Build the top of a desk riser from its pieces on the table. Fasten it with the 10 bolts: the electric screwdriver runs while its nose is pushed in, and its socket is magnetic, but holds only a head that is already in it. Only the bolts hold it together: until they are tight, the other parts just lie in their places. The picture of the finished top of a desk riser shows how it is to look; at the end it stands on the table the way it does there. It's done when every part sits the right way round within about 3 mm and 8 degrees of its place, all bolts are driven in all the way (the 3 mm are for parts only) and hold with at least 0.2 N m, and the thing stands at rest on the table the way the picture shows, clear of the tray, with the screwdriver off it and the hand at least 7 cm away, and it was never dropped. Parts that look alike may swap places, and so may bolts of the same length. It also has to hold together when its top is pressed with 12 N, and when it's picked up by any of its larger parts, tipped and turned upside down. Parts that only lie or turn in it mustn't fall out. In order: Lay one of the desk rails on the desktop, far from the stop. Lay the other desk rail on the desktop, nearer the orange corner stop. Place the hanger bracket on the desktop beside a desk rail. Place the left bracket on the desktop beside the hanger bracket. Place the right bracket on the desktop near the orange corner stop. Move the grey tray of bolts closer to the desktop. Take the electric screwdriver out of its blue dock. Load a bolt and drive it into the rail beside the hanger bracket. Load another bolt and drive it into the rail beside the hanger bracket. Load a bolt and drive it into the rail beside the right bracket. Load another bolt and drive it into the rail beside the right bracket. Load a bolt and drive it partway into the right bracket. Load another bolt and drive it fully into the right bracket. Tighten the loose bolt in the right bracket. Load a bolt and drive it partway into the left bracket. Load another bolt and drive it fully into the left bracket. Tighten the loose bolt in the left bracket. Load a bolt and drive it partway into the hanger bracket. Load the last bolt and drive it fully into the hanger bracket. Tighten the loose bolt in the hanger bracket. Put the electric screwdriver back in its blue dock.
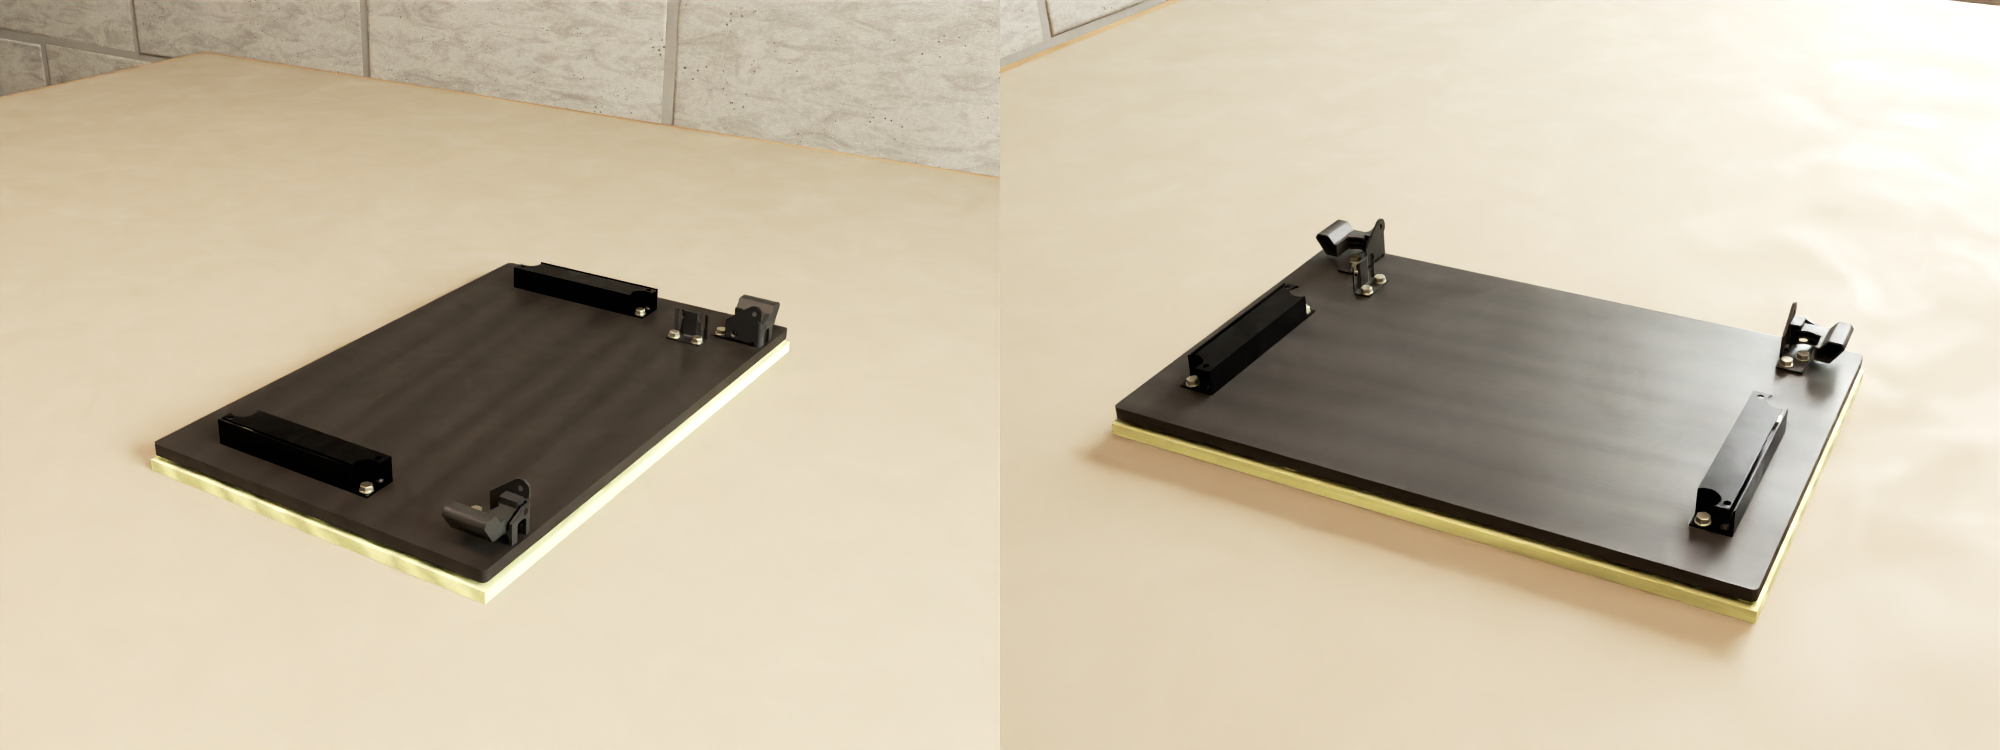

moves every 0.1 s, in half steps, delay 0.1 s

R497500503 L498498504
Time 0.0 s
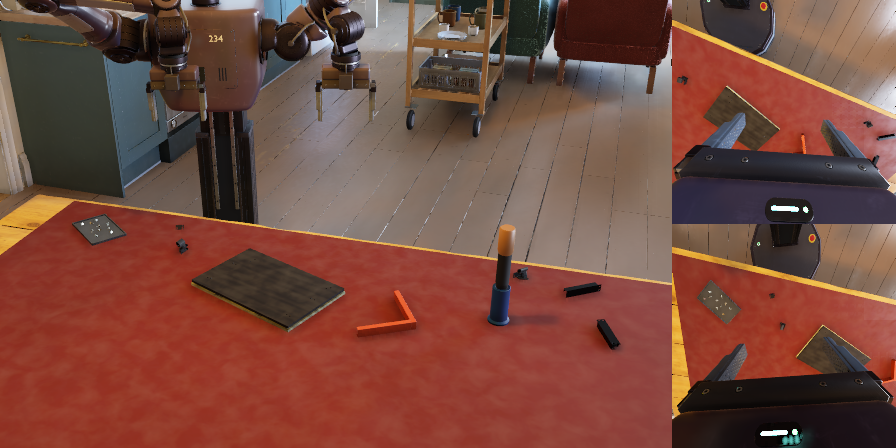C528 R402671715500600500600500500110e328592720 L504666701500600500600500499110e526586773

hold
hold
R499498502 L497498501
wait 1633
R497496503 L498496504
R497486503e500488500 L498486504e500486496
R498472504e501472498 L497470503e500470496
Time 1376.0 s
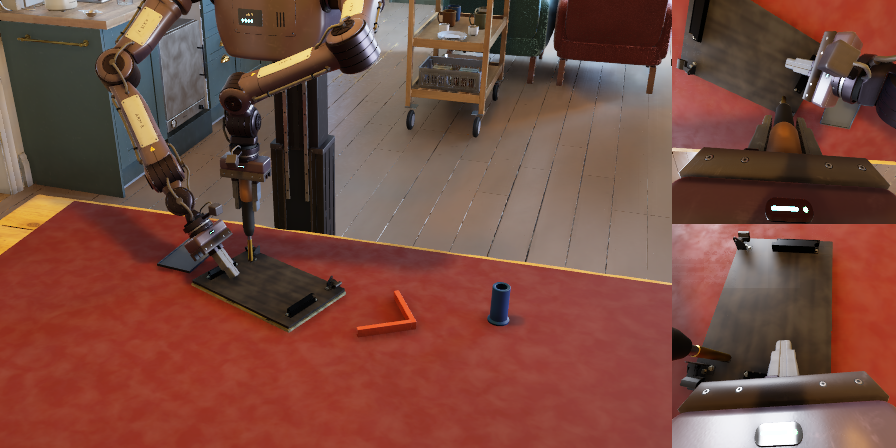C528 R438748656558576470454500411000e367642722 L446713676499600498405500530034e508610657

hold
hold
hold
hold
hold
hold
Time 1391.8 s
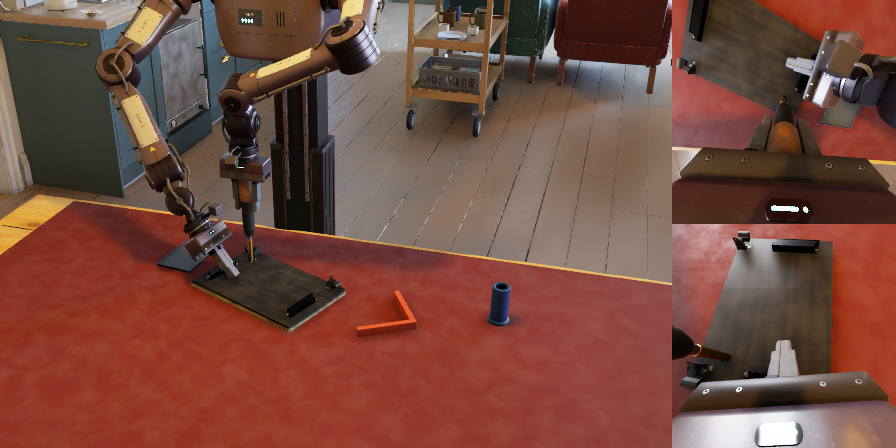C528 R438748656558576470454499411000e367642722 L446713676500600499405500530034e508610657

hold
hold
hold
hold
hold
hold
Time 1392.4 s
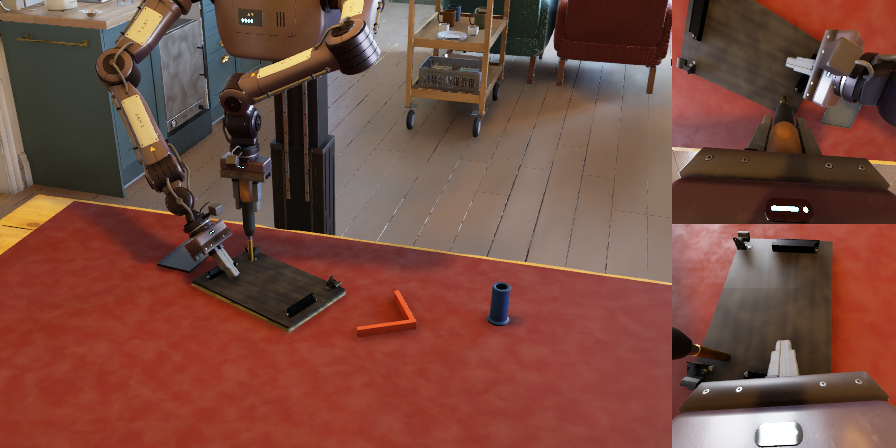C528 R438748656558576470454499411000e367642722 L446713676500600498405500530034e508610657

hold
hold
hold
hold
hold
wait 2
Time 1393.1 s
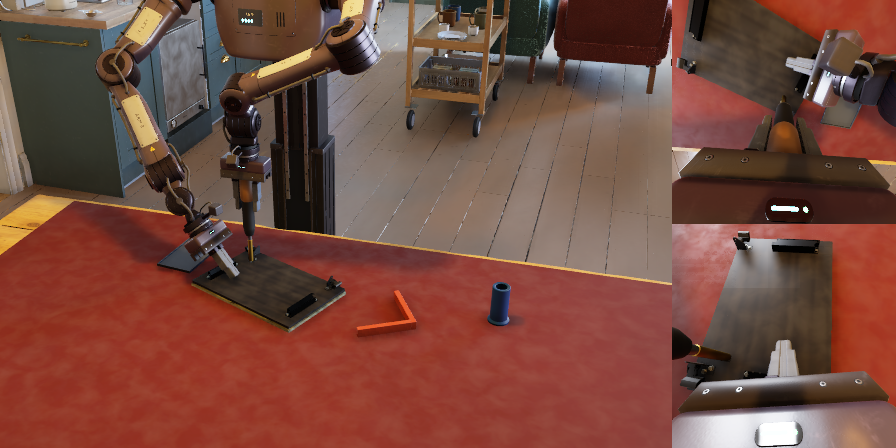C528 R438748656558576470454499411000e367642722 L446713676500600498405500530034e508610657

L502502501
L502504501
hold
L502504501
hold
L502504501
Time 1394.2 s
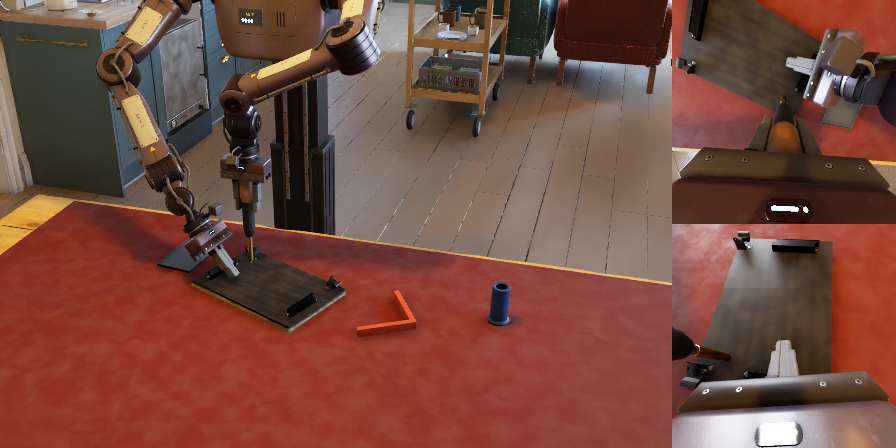C528 R438748656558576470454499411000e367642722 L446714676500600498405500530034e508610657

hold
hold
L502506501
hold
hold
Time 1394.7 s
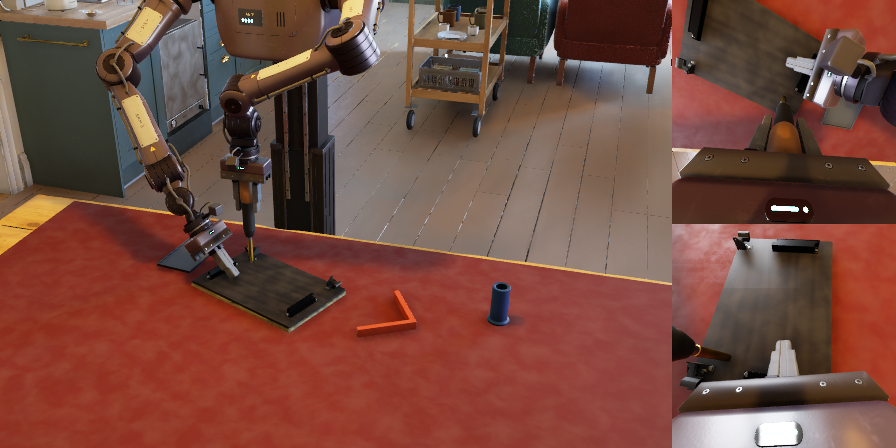C528 R438748656558576470454499411000e367642722 L446714676500600498405500530034e508611657

L502506501
hold
hold
L500506500
hold
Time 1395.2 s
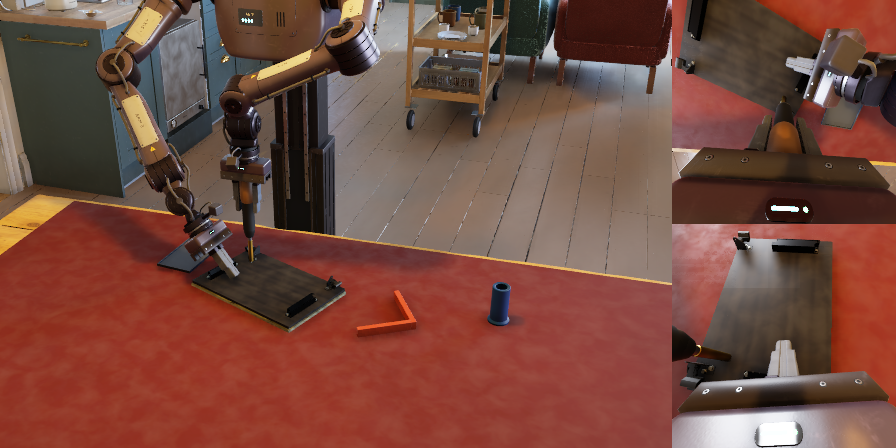C528 R438748656558576470454499411000e367642722 L446714676500600498405500530034e508611657

L502506501
L502508501
hold
hold
hold
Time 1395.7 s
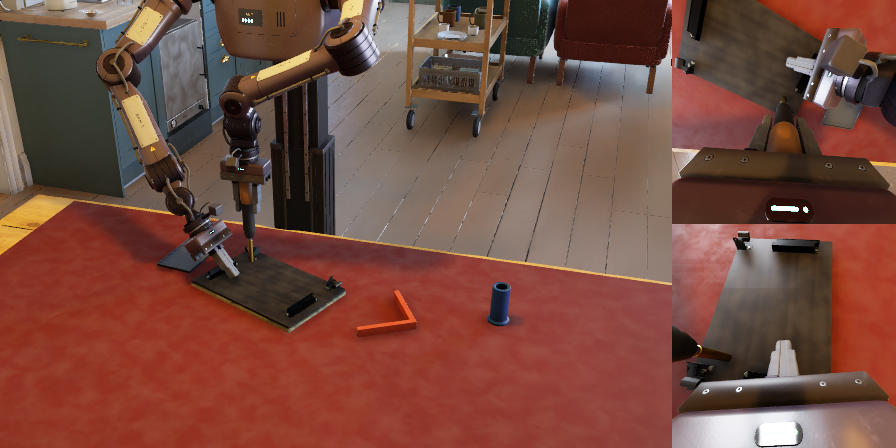C528 R438748656558576470454499411000e367642722 L446715676500600498405500530034e508611657

L502508501
hold
hold
hold
hold
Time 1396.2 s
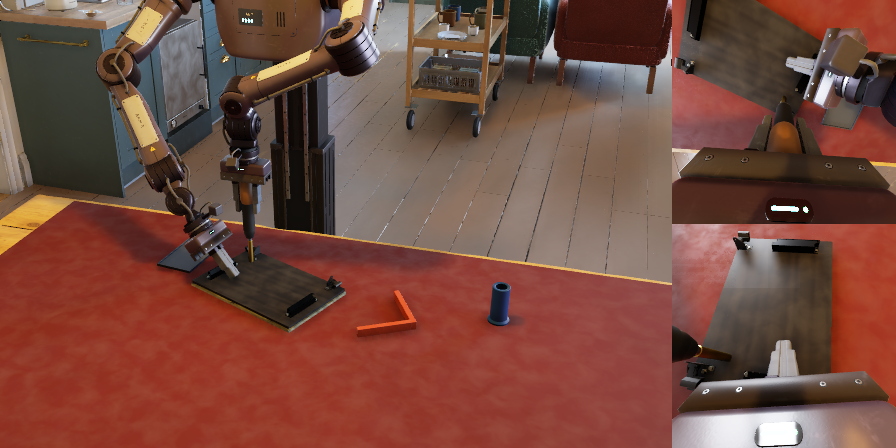C528 R438748656558576470454499411000e367642722 L446715676500600498405500530034e508611657

hold
hold
hold
hold
hold
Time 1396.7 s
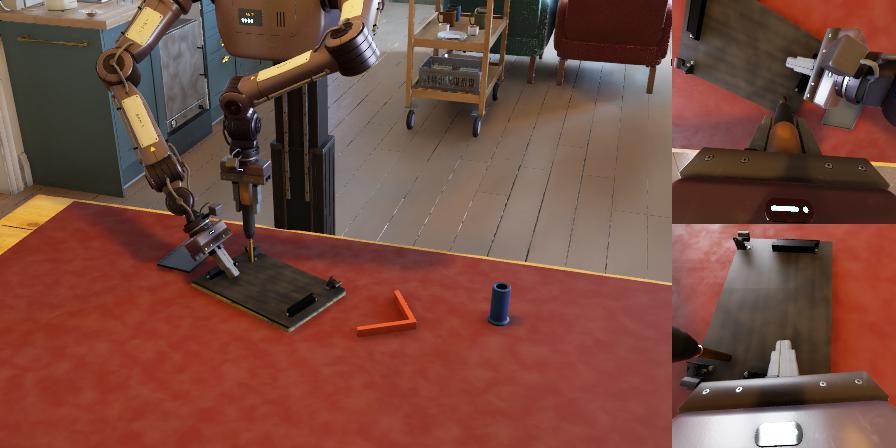C528 R438748656558576470454499411000e367642722 L446715676500600498405500530034e508611657

hold
hold
hold
hold
hold
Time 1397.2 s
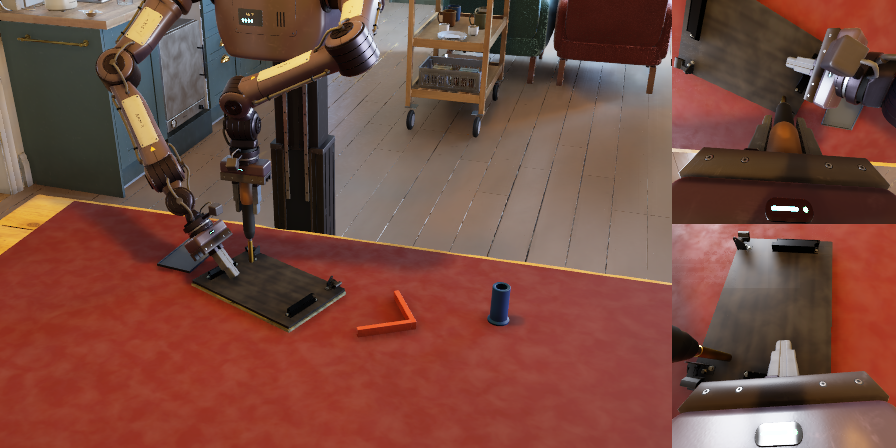C528 R438748656558576470454499411000e367642722 L446715676500600498405500530034e508611657

hold
hold
hold
hold
hold
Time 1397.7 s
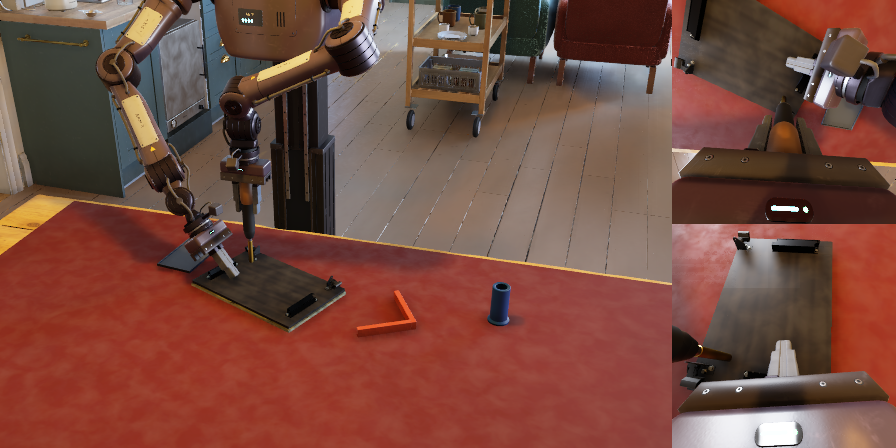C528 R438748656558576470454499411000e367642722 L446715676500600498405500530034e508611657

hold
hold
hold
hold
hold
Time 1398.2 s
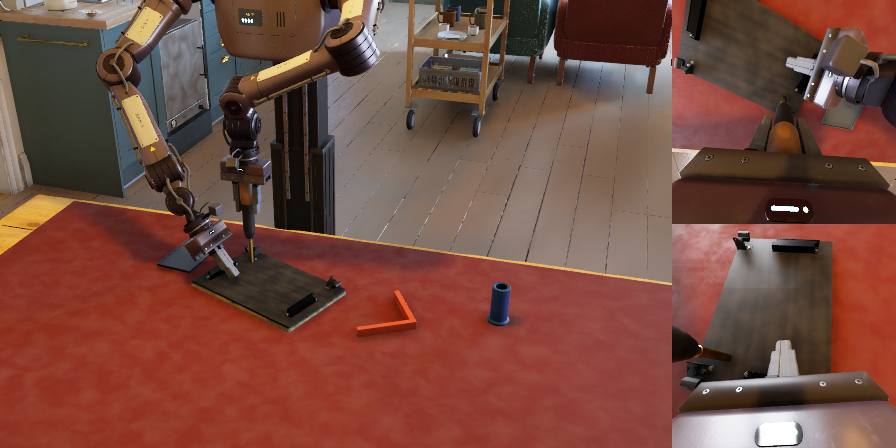C528 R438748656558576470454499411000e367642722 L446715676500600498405500530034e508611657

hold
hold
hold
hold
hold
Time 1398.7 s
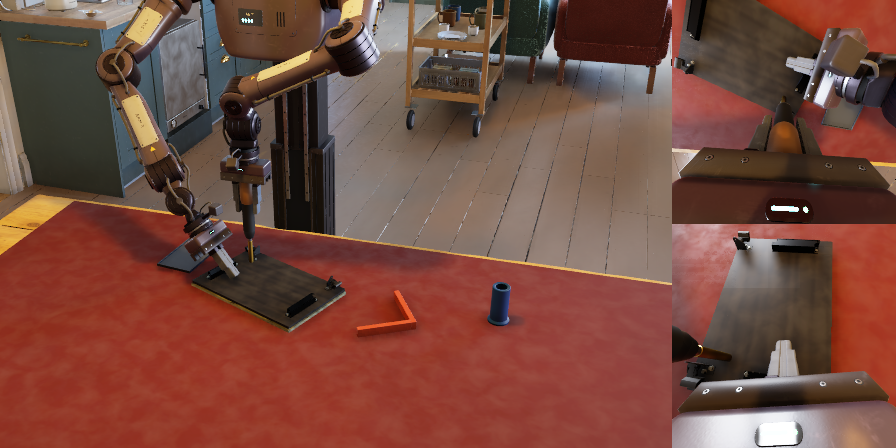C528 R438748656558576470454499411000e367642722 L446715676500600498405500530034e508611657

hold
hold
hold
hold
hold
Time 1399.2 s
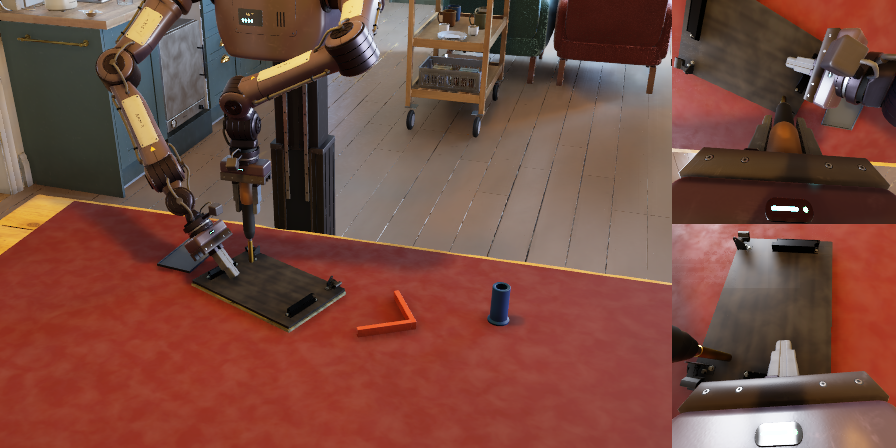C528 R438748656558576470454499411000e367642722 L446715676500600498405500530034e508611657

hold
hold
hold
hold
hold
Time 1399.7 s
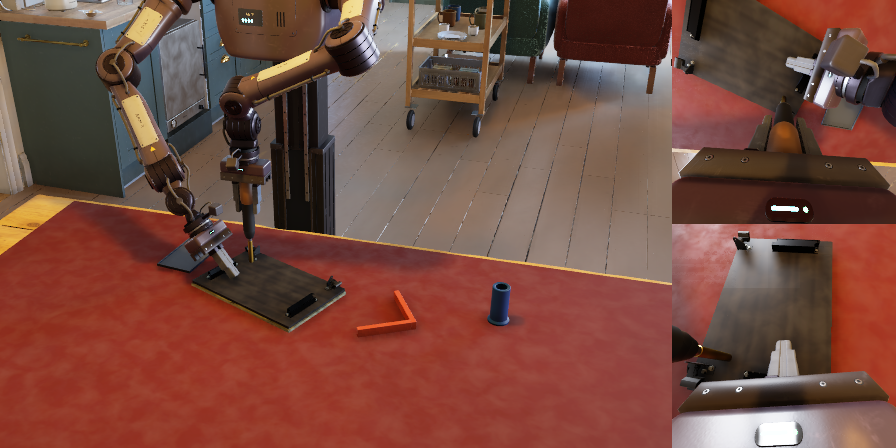C528 R438748656558576470454499411000e367642722 L446715676500600498405500530034e508611657

hold
hold
hold
hold
hold
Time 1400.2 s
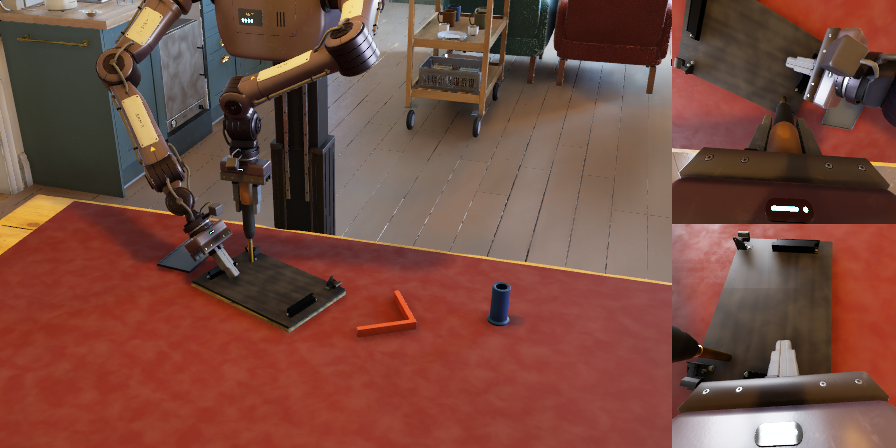C528 R438748656558576470454499411000e367642722 L446715676500600498405500530034e508611657

hold
hold
hold
hold
hold
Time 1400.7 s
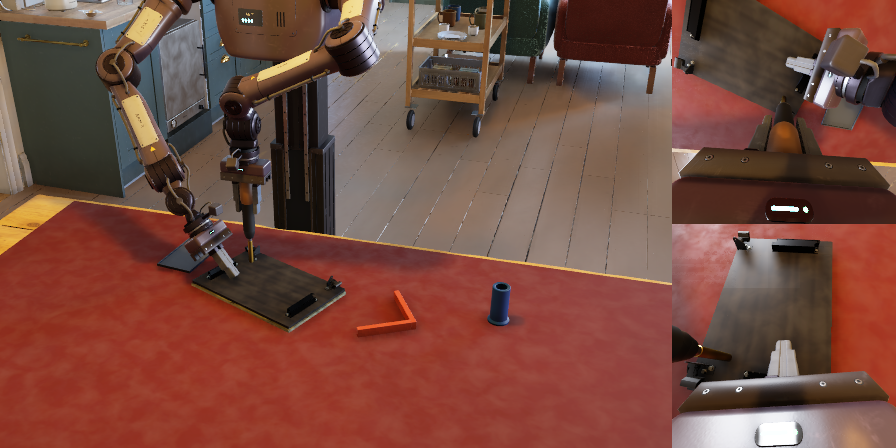C528 R438748656558576470454499411000e367642722 L446715676500600498405500530034e508611657

hold
hold
hold
hold
hold
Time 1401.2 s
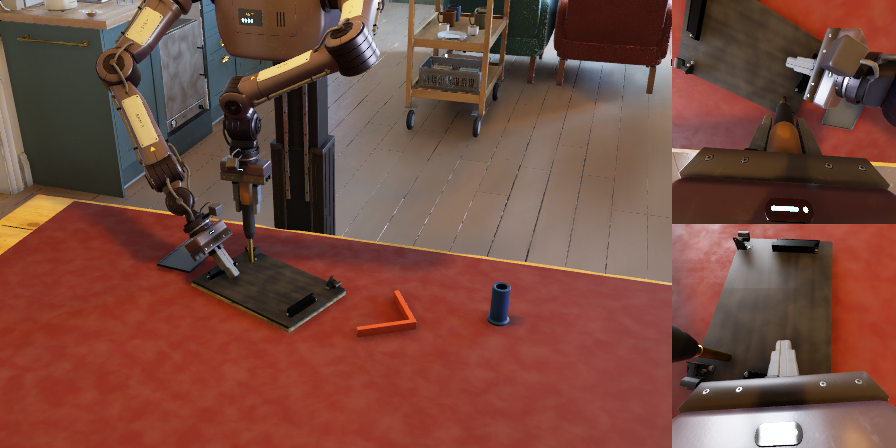C528 R438748656558576470454499411000e367642722 L446715676500600498405500530034e508611657

hold
hold
hold
hold
hold
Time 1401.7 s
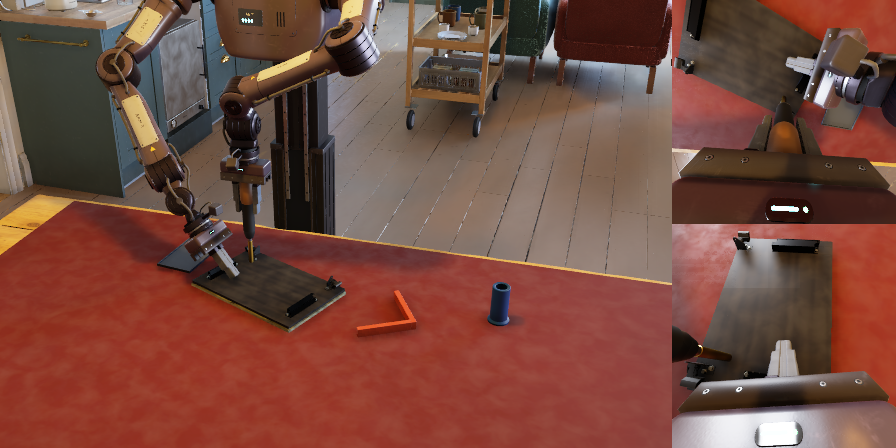C528 R438748656558576470454499411000e367642722 L446715676500600498405500530034e508611657

hold
hold
hold
hold
hold
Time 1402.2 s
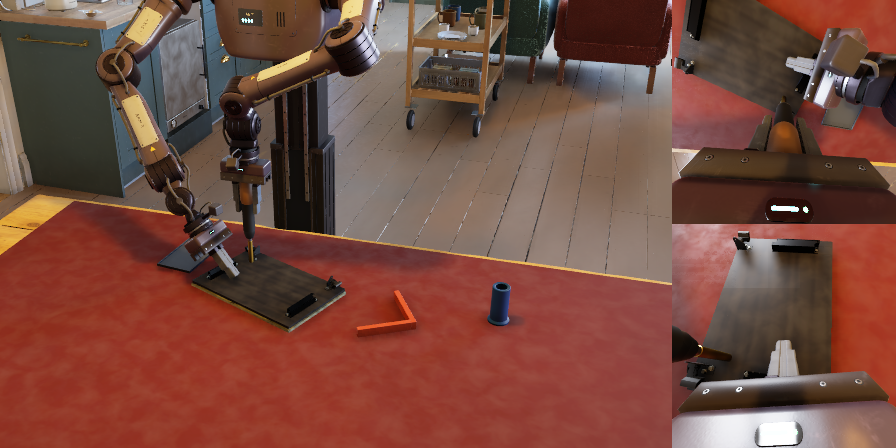C528 R438748656558576470454499411000e367642722 L446715676500600498405500530034e508611657

hold
hold
hold
hold
hold
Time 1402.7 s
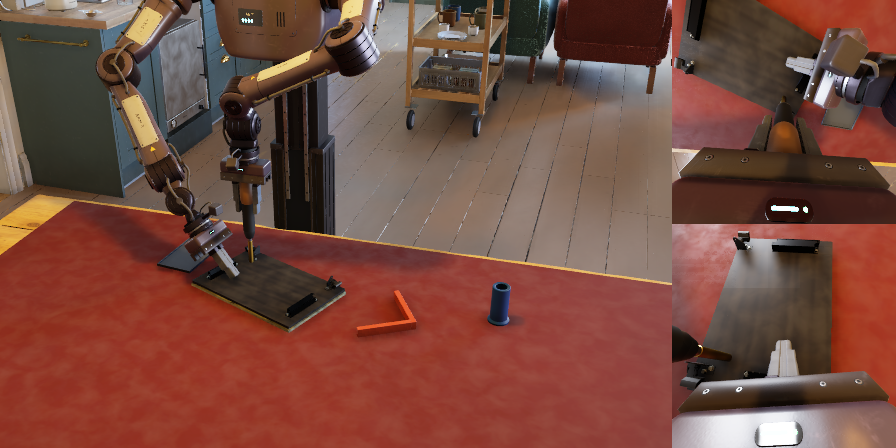C528 R438748656558576470454499411000e367642722 L446715676500600498405500530034e508611657

hold
hold
hold
hold
L502502501
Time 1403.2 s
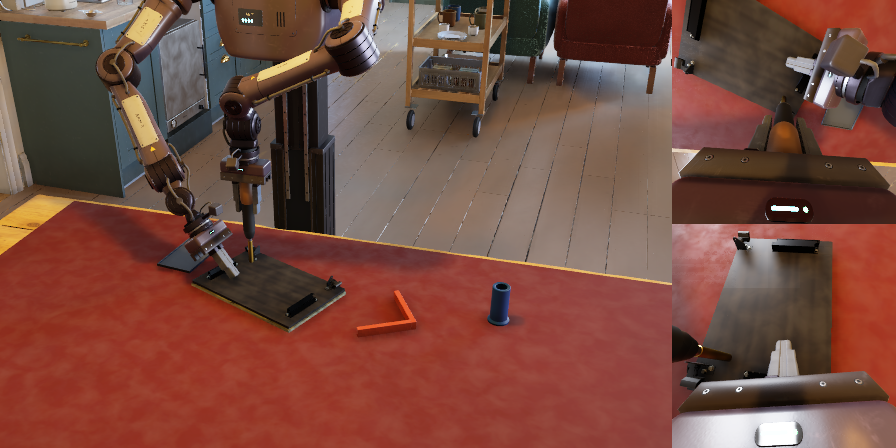C528 R438748656558576470454499411000e367642722 L446715676500600498405500530034e508611657

L502498501
L502494501
L502486501
L501474503
L504462506
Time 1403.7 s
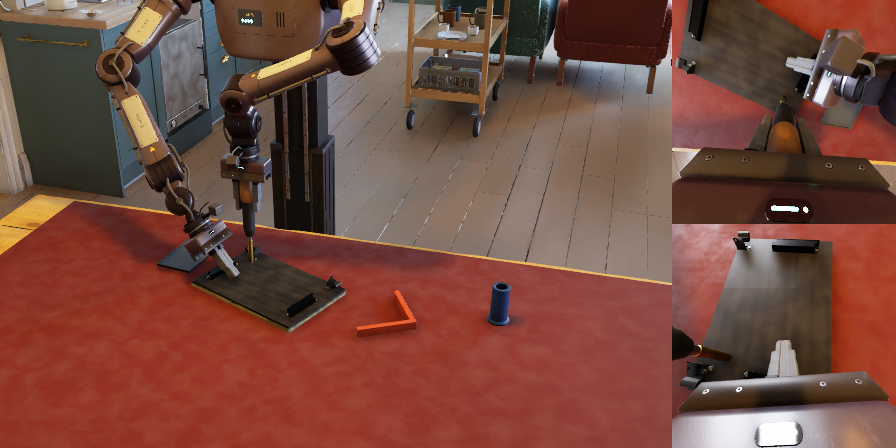C528 R438748656558576470454500411000e367642722 L446713676499600498405500530034e508610657

L509462510
L512468512
L510476511
L508484508
L505492504
